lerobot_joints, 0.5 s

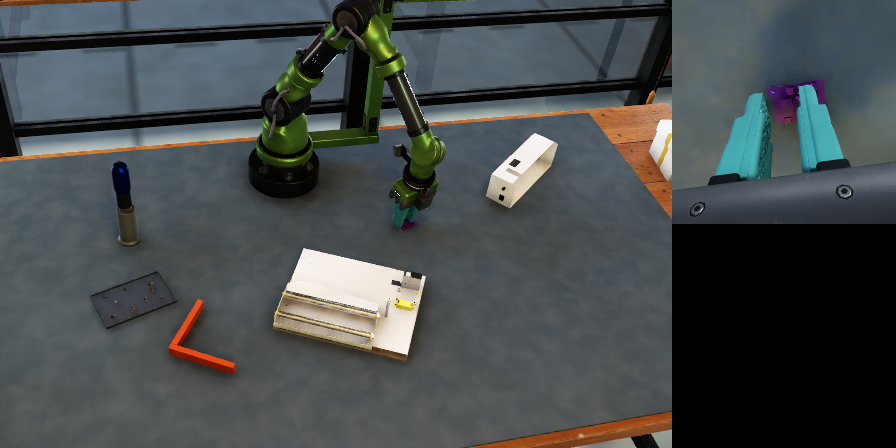R joints -43 25 2 121 -8 50 6, 215 237 26, -16 -6 -99, -38 93 1, 23. Camera 1477 -307 1243, -70 21 -68, 23 97 7
{"j1.pos": -42.8, "j2.pos": 25.5, "j3.pos": 2.4, "j4.pos": 121.0, "j5.pos": -8.4, "j6.pos": 49.9, "j7.pos": 6.2, "grip.pos": 25}

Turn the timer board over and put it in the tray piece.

{"j1.pos": -42.8, "j2.pos": 26.4, "j3.pos": 2.5, "j4.pos": 121.8, "j5.pos": -7.7, "j6.pos": 47.6, "j7.pos": 6.7, "grip.pos": 0}
